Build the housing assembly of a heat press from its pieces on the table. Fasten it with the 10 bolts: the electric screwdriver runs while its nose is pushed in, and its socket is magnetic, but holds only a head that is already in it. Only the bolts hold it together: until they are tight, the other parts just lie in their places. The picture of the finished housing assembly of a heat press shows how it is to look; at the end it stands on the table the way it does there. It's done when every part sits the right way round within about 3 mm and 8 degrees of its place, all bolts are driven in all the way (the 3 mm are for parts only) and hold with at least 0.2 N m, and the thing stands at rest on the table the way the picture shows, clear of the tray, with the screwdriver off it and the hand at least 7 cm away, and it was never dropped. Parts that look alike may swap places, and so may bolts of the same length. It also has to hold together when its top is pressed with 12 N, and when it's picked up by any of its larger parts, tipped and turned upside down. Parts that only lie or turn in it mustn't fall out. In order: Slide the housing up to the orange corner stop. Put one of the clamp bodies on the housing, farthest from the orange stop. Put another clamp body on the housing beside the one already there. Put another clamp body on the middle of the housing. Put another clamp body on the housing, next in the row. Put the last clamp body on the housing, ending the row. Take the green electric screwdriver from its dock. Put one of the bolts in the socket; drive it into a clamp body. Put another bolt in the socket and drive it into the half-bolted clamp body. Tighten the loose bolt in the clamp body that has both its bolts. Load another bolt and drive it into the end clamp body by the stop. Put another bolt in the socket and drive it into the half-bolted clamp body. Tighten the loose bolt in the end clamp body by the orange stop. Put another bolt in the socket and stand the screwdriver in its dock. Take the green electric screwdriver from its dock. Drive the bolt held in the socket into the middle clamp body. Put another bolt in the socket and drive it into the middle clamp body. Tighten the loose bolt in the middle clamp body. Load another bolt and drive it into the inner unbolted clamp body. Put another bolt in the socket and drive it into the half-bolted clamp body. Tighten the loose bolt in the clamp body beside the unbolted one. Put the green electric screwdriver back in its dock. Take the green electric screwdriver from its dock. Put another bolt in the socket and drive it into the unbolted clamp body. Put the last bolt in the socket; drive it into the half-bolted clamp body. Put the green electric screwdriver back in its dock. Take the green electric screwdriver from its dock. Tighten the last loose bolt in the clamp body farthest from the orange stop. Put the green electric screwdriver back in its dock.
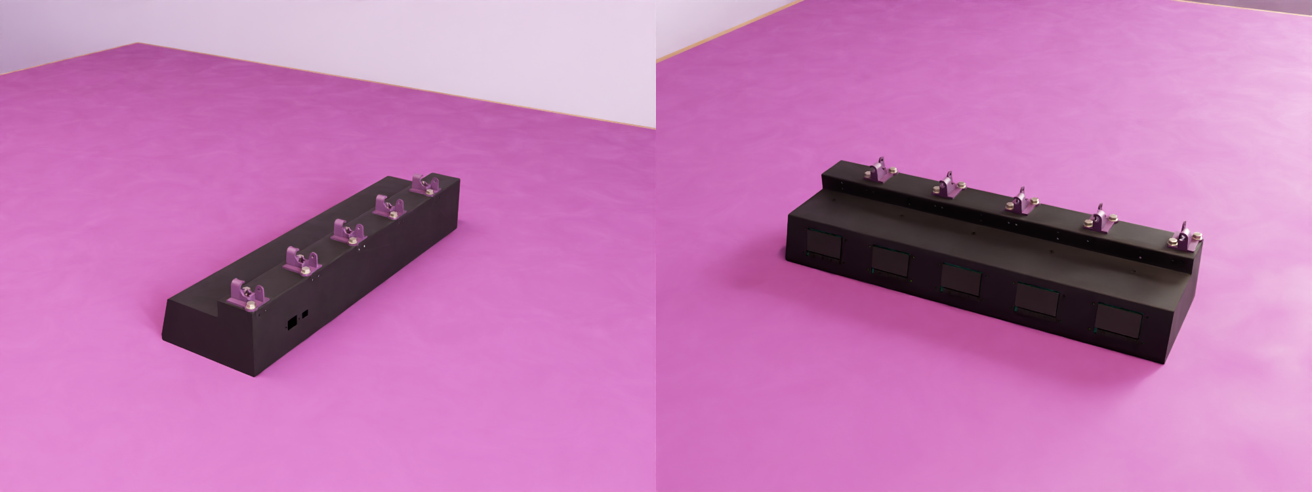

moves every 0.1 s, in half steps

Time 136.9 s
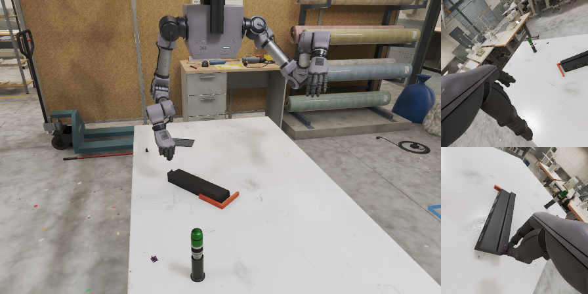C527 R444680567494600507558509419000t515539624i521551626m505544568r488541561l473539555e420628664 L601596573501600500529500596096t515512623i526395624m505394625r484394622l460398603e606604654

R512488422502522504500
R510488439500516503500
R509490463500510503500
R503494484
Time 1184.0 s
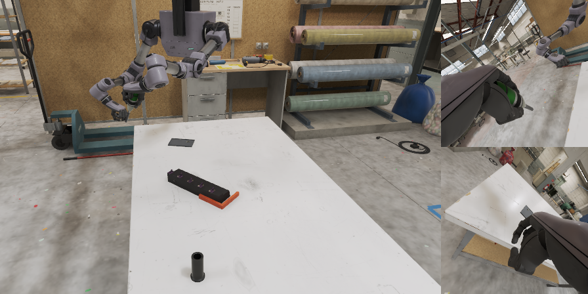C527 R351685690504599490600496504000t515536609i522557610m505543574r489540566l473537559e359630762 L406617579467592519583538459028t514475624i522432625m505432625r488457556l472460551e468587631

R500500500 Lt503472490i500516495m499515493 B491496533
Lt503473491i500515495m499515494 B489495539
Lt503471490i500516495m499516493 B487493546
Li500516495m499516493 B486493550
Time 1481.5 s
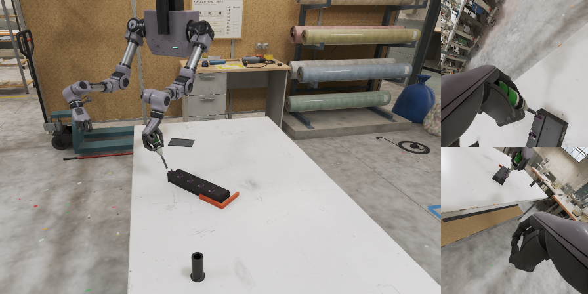C527 R326676628500600500563500423000t515541608i521550609m505544570r489540562l473538556e350627713 L429667571537592484588472539029t515480624i522436625m505436624r488457556l472460551e452620662

R505504524499490499500t500496500i500505500m500500503r500500503l500500502 L483474507503508508500i499517494
R509504543499484499500t500495500i500507500m500500504r500500504l500500503 L475458510505514512500i499517494
R515506562499478499500 L468446512507518517500i499517494
R514510572497474497500r500500501 L464442513510522519500i499517494
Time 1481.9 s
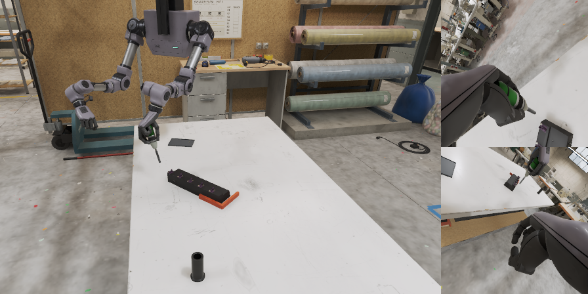C527 R328677639500600498573498432000t515537608i522557609m505544574r489540566l473538559e349631721 L423658573525596484594480528029t515480624i522436625m505436624r488457556l472460551e452619662

R514514577497472497500 L461442513511524521500i499517494
R517510580497472497500 L458448513511524521500i499517494
R521508581497472497500 L458454513511526523500i499517494
R520508580498472496500 L458456513511526523500i499517494
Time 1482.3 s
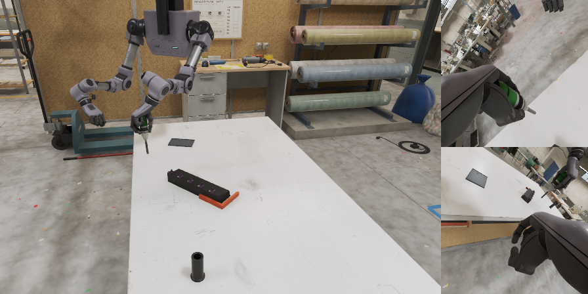C527 R332679656502600496586496449000t515536608i522557609m505544574r489540566l473538559e347635736 L414648577507599489600494508029t515480624i522436625m505436624r488457556l472460551e453615657

R520508580498472496500 L458456513510524522500i499517494
R518510576497472497500 L458454513511524521500i499517494
R517512577497472497500 L460452515512524522500i499517494
R518508576498470496500 L458446516511524523500i499517494
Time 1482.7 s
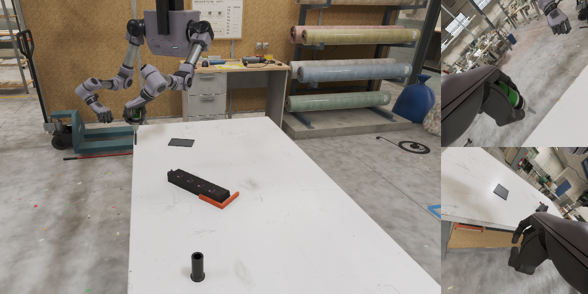C527 R336681673505600494595493468000t515536608i522557609m505544574r489540566l473538559e345636750 L404638580489599497599510490029t515480624i522436625m505436624r488457556l472460551e452610652

R517506574500472497500 L456444516510524522500t503471492i499517494
R517508577499472499500 L455444514510526522500i499516494
R518510578497472497500 L457444512511526523500i499516494m499514494
R520508580498472496500 L457446509511524523500i499516494
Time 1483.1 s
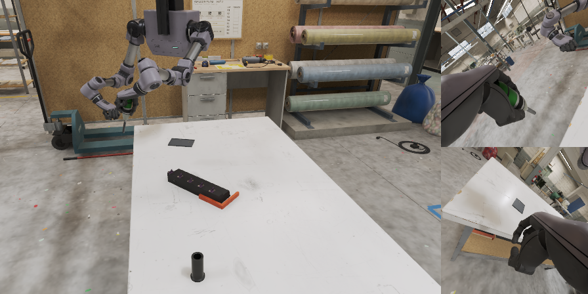C527 R340683690507600493599492489000t515536608i522557609m505544574r489540566l473538559e343635764 L394626584473596508592528474029t515480624i522436625m505436624r488457556l472460551e451602646

R520506577498472496500 L457448509511524521500t503470491i499516494
R518508573497474497500 L457450512510522519500i499516494
R515508562499478499500 L464458513508518518500i499516494m499514493
R509506546499484499500 L475472510506514514500t504469491i499517494m499515493
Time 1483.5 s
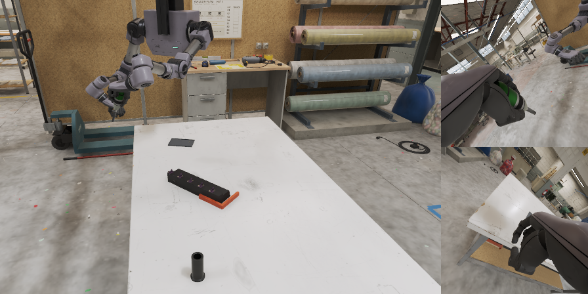C527 R344684705510599493599491507000t515536608i522557609m505544574r489540566l473538559e342631776 L385617587462591519582542462029t515480624i522436625m505436624r488457556l472460551e448591641

R506502527499490499500 L487482502503508508500t504468490i499517494
R502500513 L493490499
hold
hold
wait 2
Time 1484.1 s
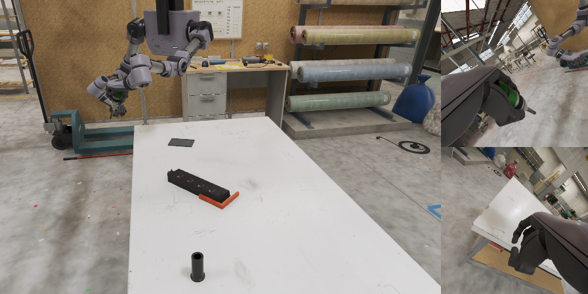C527 R344684707511599493599490510000t515536608i522557609m505544574r489540566l473538559e341630779 L383615587460589521580545461029t515480624i522436625m505437624r488457556l472460551e447588640

Lt503469491i499517494
Li499517494
Li499517494 B500501502
Li499517494 B499502508
Li499516494 B498505517
Li499516494m499514493 B497508527
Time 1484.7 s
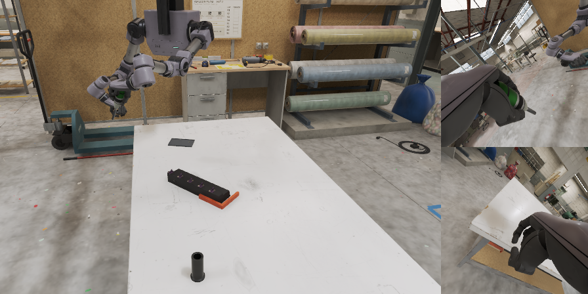C527 R346684705511599493599490512000t515536608i522557609m505544574r489540566l473538559e341630777 L388615586460589520581545463029t515480624i522436625m505437624r488457556l472460551e451588640

Li499516494 B496511536
Li499516494 B495513544
Li499517494 B494515552
L503498500i499517494 B493517558
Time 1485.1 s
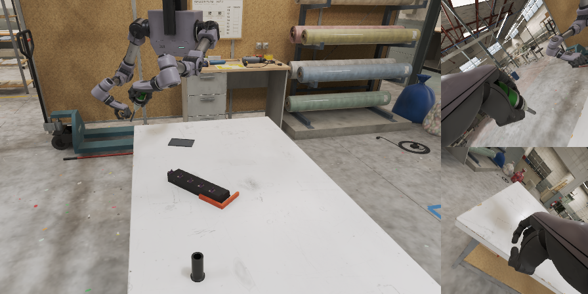C527 R357684695511599495596490525000t515536608i522557609m505544574r489540566l473538559e343630766 L414615582458589514585545473029t515480624i522436625m505437624r488457556l472460551e469588644

Li499517494 B492519565
Li499517494 B492520570
Li499517494 B491521574
Li499517494 B490522579
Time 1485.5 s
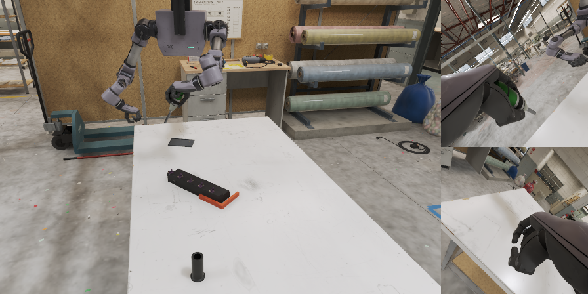C527 R378684681512599497589490544000t515536608i522557609m505544574r489540566l473538559e350630748 L457615583456589505589545492029t515480624i522436625m505437624r488457556l472460551e498588655

Li499517494 B490523582
Li499516494 B490524582
Li499516494 B490524582
Li499516494 B490523582
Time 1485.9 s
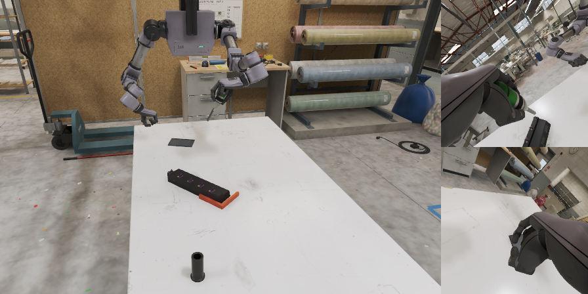C527 R406684671512599500575490565000t515536608i522557609m505544574r489540566l473538559e362630728 L507615595456589494588545514029t515480624i522436625m505437624r488457556l472460551e529588675

L501498501501502499500i499517494 B491522578
Li499517494 B491522576
Li499517494 B491521572
Li499516494 B492519567
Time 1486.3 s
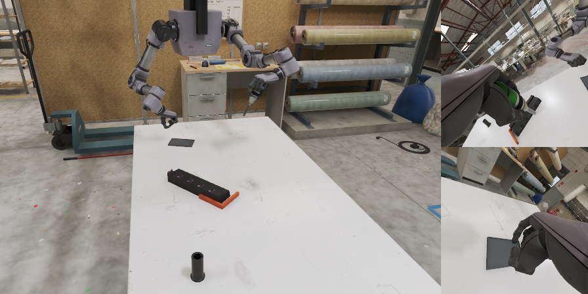C527 R434684668512599503558490581000t515536608i522557609m505544574r489540566l473538559e378630714 L549615617458590485583544533029t515480624i522436625m505437624r488457556l472460551e552587700

Li499516494 B493518562
Li499516494 B493516556
Li499516494 B494514548
Li499516494 B496511540
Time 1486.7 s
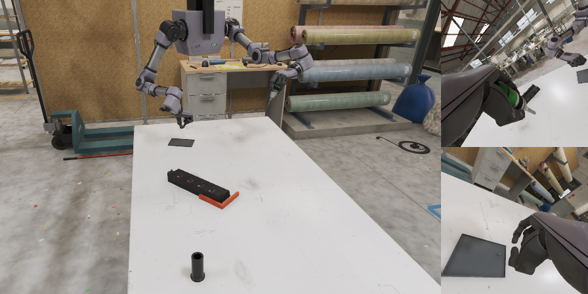C527 R454684670511599505544490589000t515536608i522557609m505544574r489540566l473538559e391630706 L576615640462590478576544547029t515480624i522436625m505437624r488457556l472460551e565587722

B497509531
Li499517494 B498507522
Li499517494 B498504513
Li499517494
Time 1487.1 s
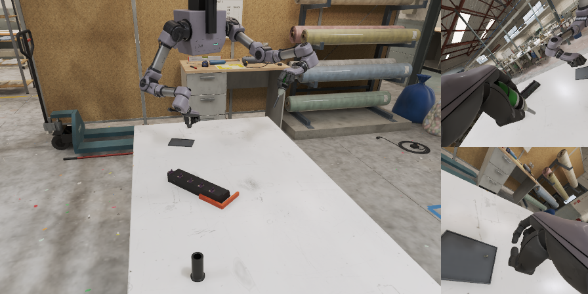C527 R462684672511599506537490592000t515536608i522557609m505544574r489540566l473538559e397630703 L587615651463590475573544553029t515480624i522436625m505437624r488457556l472460551e570587731

Li499516494
Li499516494
Li499516494
Li499517494
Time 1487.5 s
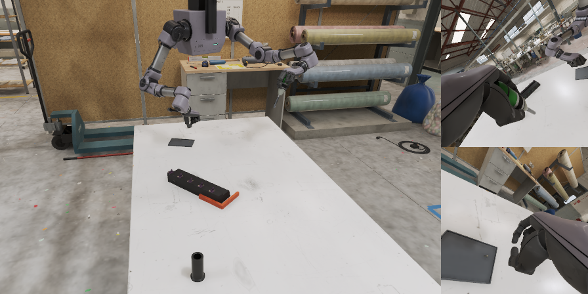C527 R462684672511599506537490592000t515536608i522557609m505544574r489540566l473538559e396630703 L586615651463590475573544552029t515480624i522436625m505437624r488457556l472460551e569587731

Li499517494
Li499517494
Li499516494
Li499516494
Li499516494
Li499516494
Li499516494
hold
Lt504468490
Li499517494
Li499517494
Li499517494
Lt503468490i499517494
Li499517494
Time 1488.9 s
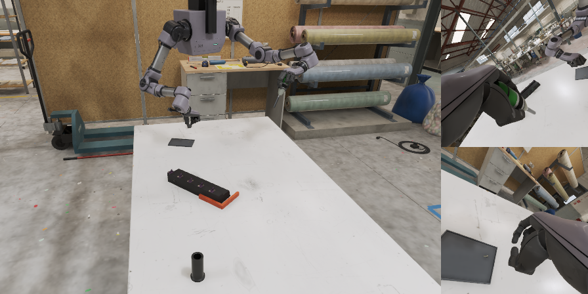C527 R462684672511599506537490592000t515536608i522557609m505544574r489540566l473538559e396630703 L586615651463590475573544553029t515480624i522436625m505437624r488457556l472460551e569587731

Li499517494
Li499516494m499514494
Li499516494
R500508500 Li499516494
R500518500 Lt503469491i499516494
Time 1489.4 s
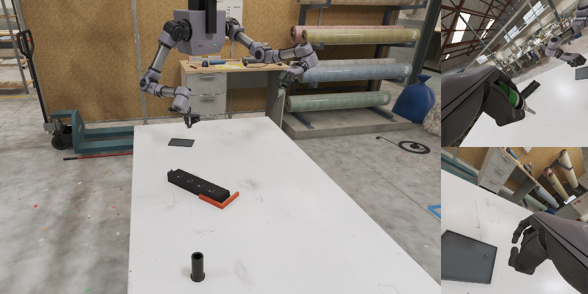C527 R462685672511599506537490592000t515536608i522557609m505544574r489540566l473538559e397630703 L586615651463590475573544553029t515480624i522436625m505437624r488457556l472460551e569587731

R499534501 Li499516494
R497550500 Li499516494
R496562499 Li499516494
R496564499 Lt503470491i499516494m499513494
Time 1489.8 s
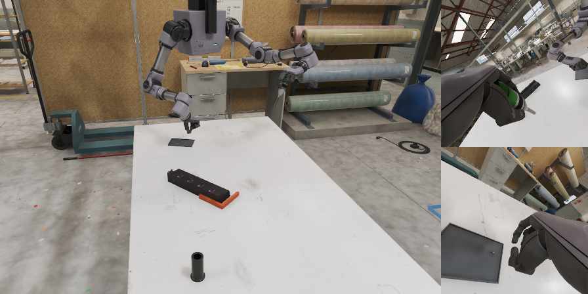C527 R461695672511599507537490592000t515536608i522557609m505544574r489540566l473538559e402633706 L586615651463590475573544553029t515480624i522436625m505437624r488457556l472460551e569587731

R497552500499502501500 Li499516494m499513494
R499534501 Li499516494m499513494
R500518500500500500500 Li499516494
Li499516494
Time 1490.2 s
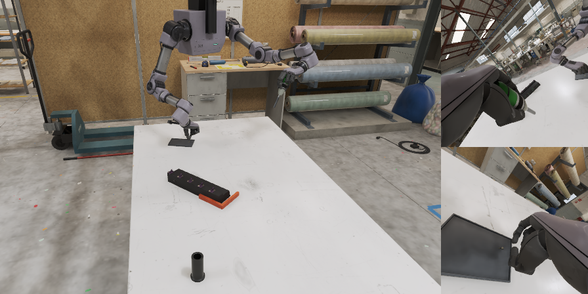C527 R461703672511599507538490592000t515536608i522557609m505544574r489540566l473538559e406635708 L586615651463590475573544553029t515480624i522436625m505437624r488457556l472460551e569587731

R500500500 Li499516494
Li499516494
Li499516494
Lt504469491i499516494
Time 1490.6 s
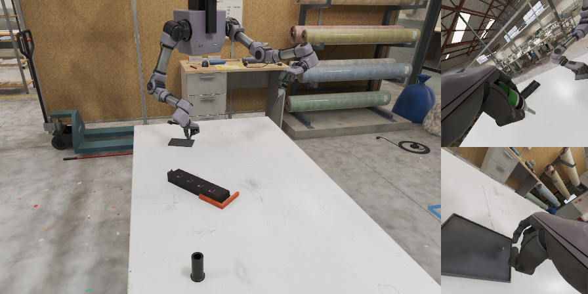C527 R461703672511599506538490592000t515536608i522557609m505544574r489540566l473538559e406635708 L586615651463590475573544553029t515480624i522436625m505437624r488457556l472460551e569587731

Li499516494
Li499516494
Li499516494
Li499516494m499513494
Lt503470491i499516494m499513494
Li499516494m499513494
Li499516494
Lt503469491i499516494
Li499516494
R499502499 Li499516494
R494508500 Li499516494
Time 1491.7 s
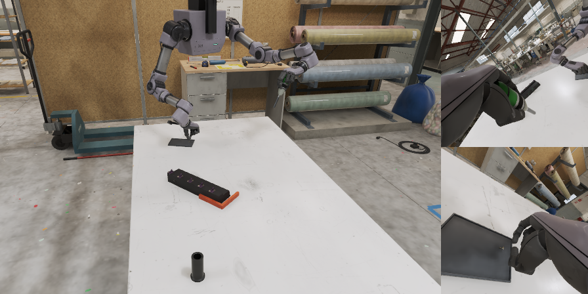C527 R460703672511599506538490592000t515536608i522557609m505544574r489540566l473538559e406635708 L586615651463590475573544553029t515480624i522436625m505437624r488457556l472460551e569587731

R489514503 Li499516494
R485520505 Li499516494m499513494
R486522506 Li499516494m499513494
R492520503 Li499516494m499513494
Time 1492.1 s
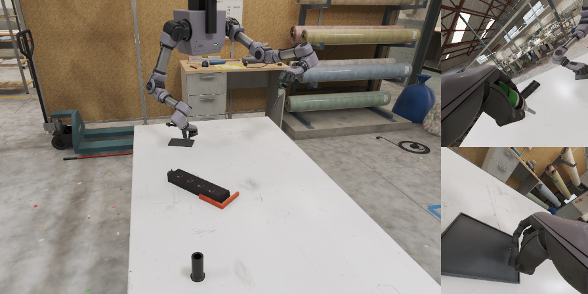C527 R458707673511599507538490592000t515536608i522557609m505544574r489540566l473538559e405635709 L586615651463590475573544553029t515480624i522436625m505437624r488457556l472460551e569587731

R497516500 Li499516494m499513494
R501510499 Li499516494m499513494
R501506499 Lt503470491i499516494m499513494
Li499516494m499513494
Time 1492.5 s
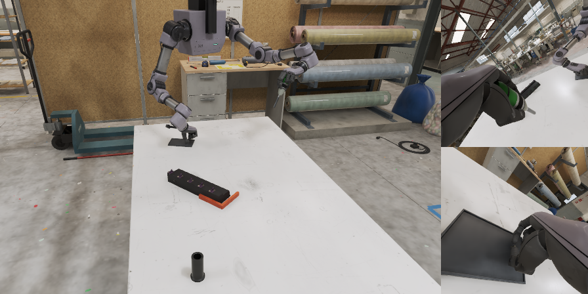C527 R457710673511599507538490592000t515536608i522557609m505544574r489540566l473538559e406635709 L586615651463590475573544553029t515480624i522436625m505437624r488457556l472460551e569587731

Li499516494m499513494
Lt503469491i499516494
Li499516494
Li499516494
Li499516494
Li499516494m499513494
R500500500 Li500516494m499513494
R499502499 Li500516494m499513494
Li500516494m499513494
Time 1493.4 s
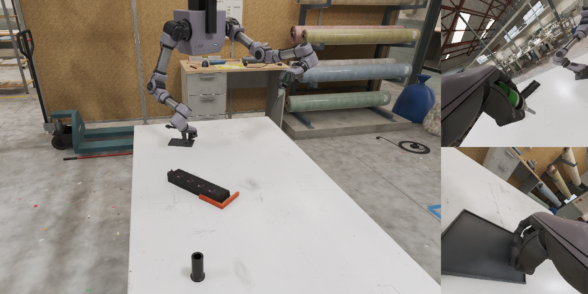C527 R457710673511599507538490592000t515536608i522557609m505544574r489540566l473538559e406635709 L586615651463590475573544553029t515480624i522436625m505437624r488457556l472460551e569587731

R500502500 Li500516494m499513494
Li500516494m499513494
R501502501 Li500516494m499513494
R500502500 Li500516494m499513494
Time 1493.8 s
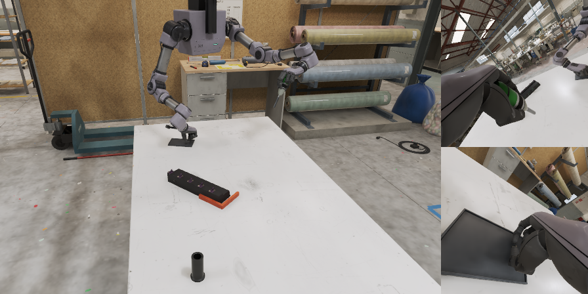C527 R457711674511599507538490592000t515536608i522557609m505544574r489540566l473538559e406635709 L586615651463590475573544553029t515480624i522436625m505437624r488457556l472460551e569587731

R501502499 Li500516494m499513494
R501502499 Li500516494m499513494
R501502501t500499500 Li500516494m499513494
R501504501 Li500516494m499513494
R501504501t500499501 Li500516494m499513494
R501500501 Li500516494m499513494
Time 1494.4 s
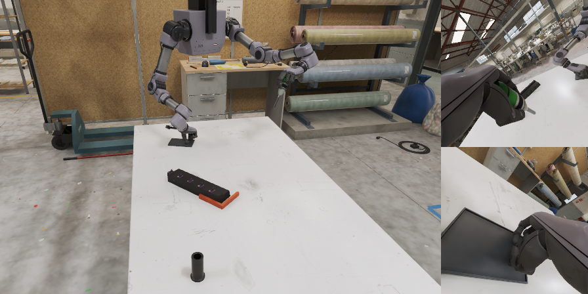C527 R457711673511599506538490592000t515536607i522557609m505544574r489540566l473538559e407636709 L586615651463590475573544553029t515480624i522436625m505437624r488457556l472460551e569587731

Li500516494m499513494
Li500516494m499513494
Li500516494m499513494
Li500516494m499513494
Li500516494m499513494
Li500516494m499513494
Rt501499501 Li500516494m499513494
Li500516494m499513494
Li500516494m499513494
R500502500 Li500516494m499513494
R500504500t500503501i500497501 Li500516494m499513494
Rt500504500i500496500 Li500516494m499513494
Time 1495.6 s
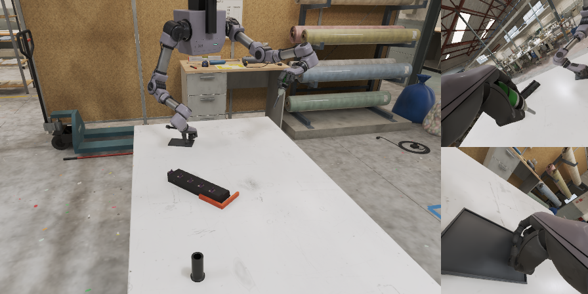C527 R457711673511599506538490592000t516537608i522557609m505544574r489540566l473538559e407636709 L586615651463590475573544553029t515480624i522436625m505437624r488457556l472460551e569587731

Rt500504500i500495500 Li500516494m499513494
Rt500503500i500495500 Li500516494m499513494
Rt500503500 Li500516494m499513494
Rt500498501i500499500 Li500516494m499513494
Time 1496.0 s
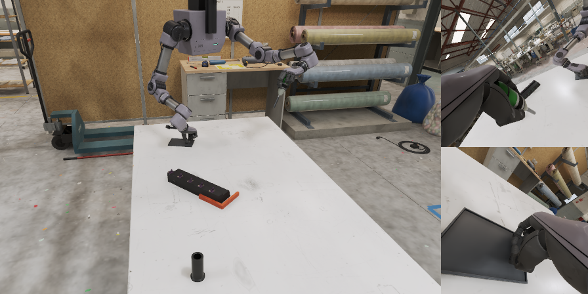C527 R457711673511599506538490592000t516540608i521552610m505544574r489540566l473538559e407636709 L586615651463590475573544553029t515480624i522436625m505437624r488457556l472460551e569587731

Rt500501499i500498498m500500498r500500499l500500499 Li500516494m499513494
Rm500500497r500500497l500500497 Li500516494m499513494
Ri500498499m500500497 Li500516494m499513494
Rt500502500m500500497r500500497 Li500516494m499513494
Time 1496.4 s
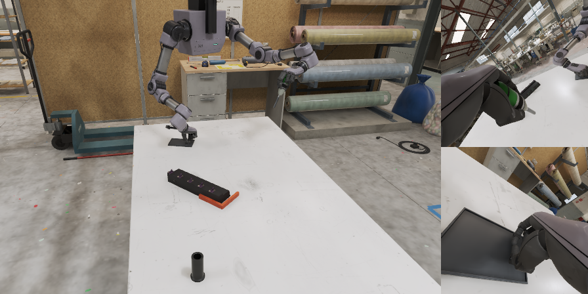C527 R457711673511599506538490592000t516540607i521551609m505544572r489540564l473538557e407636709 L586615651463590475573544553029t515480624i522436625m505437624r488457556l472460551e569587731

Rm500500497r500501497l500501498 Li500516494m499513494
Rt501503499i500496498 Li500516494m499513494
R500500500t501505498i500495497m500500497r500501497l500500498 Li500516494m499513494
R500496500i500494497m500500497l500501498 Li500516494m499513494
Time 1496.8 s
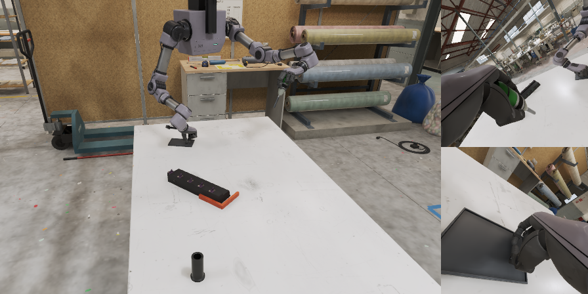C527 R457711673511599506538490592000t515540608i521551609m505544568r488541560l473539555e407636709 L586615651463590475573544553029t515480624i522436625m505437624r488457556l472460551e569587731

R500492500m500500497r500501497 Li500516494m499513494
R500486497m500500497l500501498 Li500516494m499513494
R500480497m500500497r500501497l500501498 Li500516494m499513494
R501478499m500501498 Li500516494m499513494
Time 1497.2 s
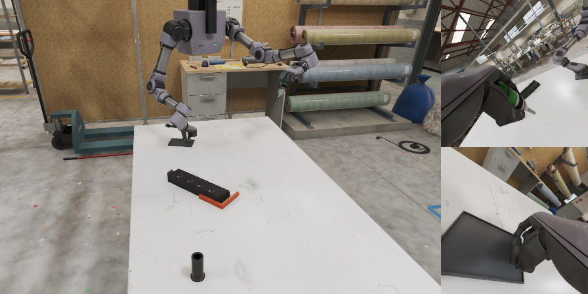C527 R457708673511599506538490592000t515540608i521551610m505544564r488542557l472540552e405635709 L586615651463590475573544553029t515480624i522436625m505437624r488457556l472460551e570587731

R501478499m500501498l500501498 Li500515494m499513494
R500482500 Li500515494m499513494
R500486500 Li500516494m499513494
R500490500 Lt503468490i499516494m499514494
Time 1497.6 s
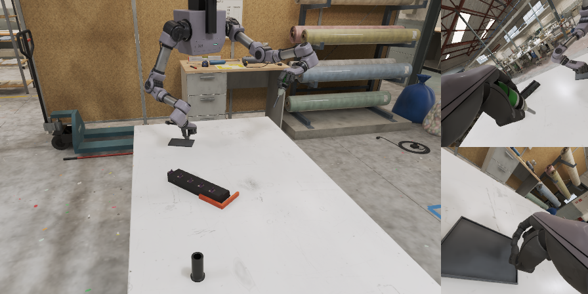C527 R457704673511599506538490592000t515540608i521551610m505545563r488543556l472541551e402634708 L586615651463590475573544553029t515480624i522436625m505437624r488457556l472460551e570587731

Lt504467490i499517494
Li499517494
Li499517494
Li499517494
Lt503468490i499516494
Li499516494
Li499516494
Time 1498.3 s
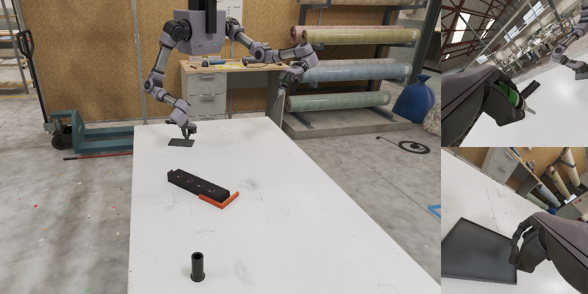C527 R457704673511599506538490592000t515540608i521551610m505545563r488543556l472541550e402634708 L586615651463590475573544553029t515480624i522436625m505437624r488457556l472460551e569587731

Li499516494
Li499516494
Li499516494
Li499516494
Li499516494
Li499516494
Li499516494
Li499516494
Li499516494
Rt502506497 Li499516494
R500498500 Li499516494
R503488500t502505497 Li499516494
R507476498 Li499516494
R522464493500500494500 Li499516494
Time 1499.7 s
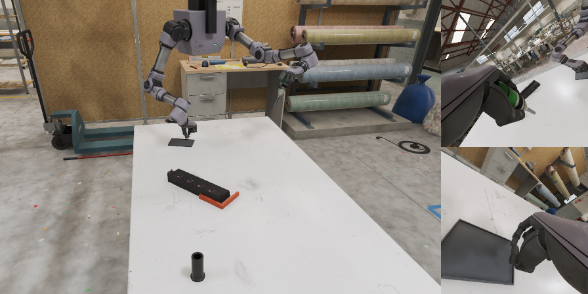C527 R458701673511599506538490592000t515540608i521551610m505545563r488543556l472541550e401633708 L586615651463590475573544553029t515480624i522436625m505437624r488457556l472460551e569587731

R540458488498500490500 Li499516494
R560458481498498485500 Li499516494
R572464476498498482500 Li499516494
R582468474499498480500 Li499516494
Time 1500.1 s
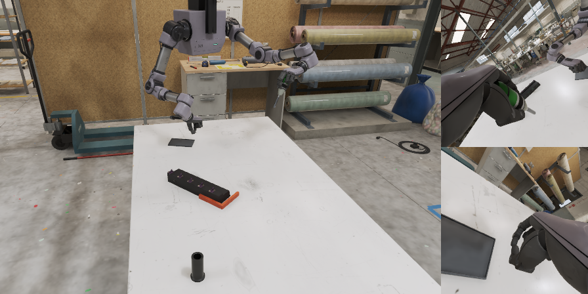C527 R470692670521598505536488592000t515540608i521551610m505545563r488543556l472541550e405634705 L586615651463590475573544553029t515480624i522436625m505437624r488457556l472460551e569587731

R582470474499498480500 Li499516494
R585470474497498479500 Li499516494
R589470473496498478500 Li499516494
R591468471497498479500 Lt504468490i499516494
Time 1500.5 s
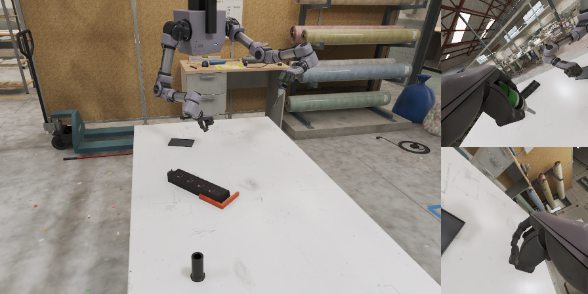C527 R489686664536593504532484593000t515540608i521551610m505545563r488543556l472541550e419638701 L586615651463590475573544553029t515480624i522436625m505437624r488457556l472460551e569587731

R591468471497498479500 Li499516494
R589466473497498479500 Li499516494
R584468476497498479500 Li499516494
R582468477496498480500 Li499516494
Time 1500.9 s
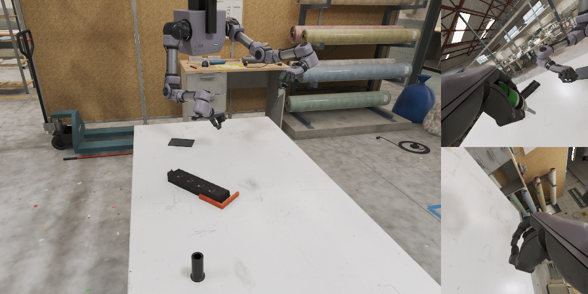C527 R508678658550587503528480594000t515540608i521551610m505545563r488543556l472541550e433638696 L586615651463590475573544553029t515480624i522436625m505437624r488457556l472460551e569587731

R585468477497498479500 Li499516494
R585470477497498479500 Li499516494
R582472477496500480500 Li499516494
R587470476496500480500 Li499516494
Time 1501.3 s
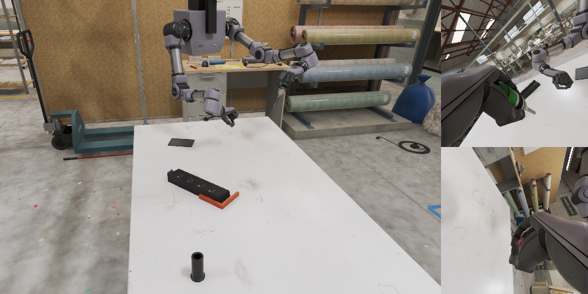C527 R527672653562578502523479595000t515540608i521551610m505545563r488543556l472541550e447636692 L586615651463590475573544553029t515480624i522436625m505437624r488457556l472460551e569587731

R588468474497498479500 Li499516494
R588468474497498479500 Lt503468490i499516494
R585472474497498479500 Li499516494
R587474476497498479500 Li499516494
